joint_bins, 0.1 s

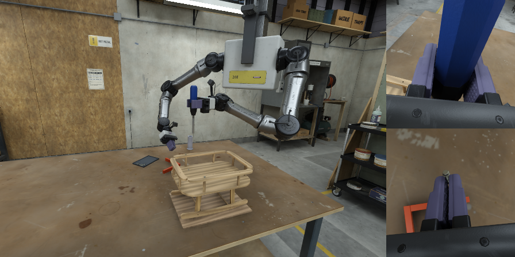R joints 13 63 -60 96 129 -21 62, 378 -307 143, 36 70 -62, 92 -18 34, 2. L joints 31 7 -74 113 -43 -61 -115, 438 -142 417, 89 -46 -1, -46 -89 -1, 32. Torso joints 541. Base. Camera 1154 319 519, -82 -51 -25, -54 84 3

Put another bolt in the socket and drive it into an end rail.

117 121 140 132 142 125 124 15 123 122 123 123 120 127 130 56 128 128 128 128
